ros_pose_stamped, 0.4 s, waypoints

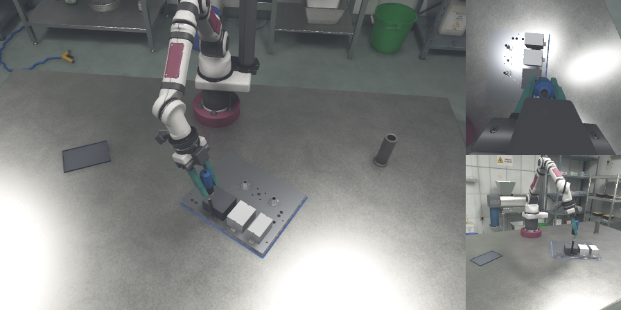R 464 46 172, 13 33 -93, 86 -51 -6, 30. Camera 1034 167 965, -65 -7 -76, -10 99 0
pose: {position: {x: 0.4640, y: 0.0463, z: 0.1723}, orientation: {x: -0.857, y: -0.482, z: -0.141, w: 0.114}}
gripper: {position: 0.0303}

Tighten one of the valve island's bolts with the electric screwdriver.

pose: {position: {x: 0.4640, y: 0.0463, z: 0.1663}, orientation: {x: -0.857, y: -0.483, z: -0.142, w: 0.107}}
gripper: {position: 0.0005}
